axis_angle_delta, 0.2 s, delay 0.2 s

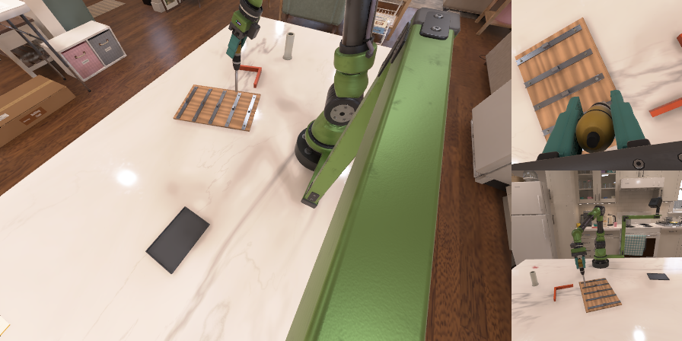R 411 -126 182, 43 14 -89, 3 -99 -14, 33. Camera 12 442 530, 24 -44 -87, -88 -48 0

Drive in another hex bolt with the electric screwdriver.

position: 1.9 2.5 -0.2; rotation: -0.98 0.20 0.09 7.2; gripper: 2.2
